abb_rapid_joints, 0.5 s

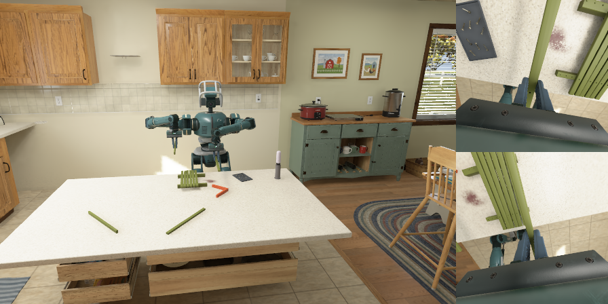R joints 108 62 -91 104 -78 103 -137, 431 -307 1006, 0 0 -100, 0 -100 0, 10. L joints 101 12 -101 88 -79 83 -108, 453 -2 900, -1 1 -100, -4 -100 -1, 17. Torso joints 318. Base. Camera 2492 -236 1568, -95 15 -29, 16 99 0
T_ROB_R: MoveAbsJ [108.5,62.0,-90.9,104.0,-77.6,102.8,-136.6], vmax, fine, tool0;
T_ROB_R: g_MoveTo 9.6;
T_ROB_L: MoveAbsJ [100.7,12.3,-100.7,87.9,-79.0,82.6,-108.3], vmax, fine, tool0;
T_ROB_L: g_MoveTo 16.7;
Set_torso [317.5];
Set_base [0.0,0.0,0.0];

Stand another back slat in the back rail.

T_ROB_R: g_MoveTo 0.0;
T_ROB_L: MoveAbsJ [94.3,-7.9,-101.4,65.9,-81.3,80.8,-110.4], vmax, fine, tool0;
T_ROB_L: g_MoveTo 0.0;
